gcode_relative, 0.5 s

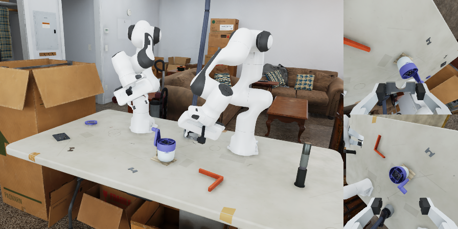R 475 -116 316, 6 52 -85, 34 -81 -47, 62. L 517 196 215, -11 -49 -87, 50 -78 37, 49. Camera 1617 575 662, -87 -39 -28, -42 91 4

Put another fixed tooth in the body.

T1 G91 G1 X-5.4 Y42.7 Z-1.7 A-2.9 B-20.1 C26.6 S62.3
T2 G91 G1 X-18.1 Y-100.3 Z26.7 A-1.1 B16.8 C21.8 S40.1
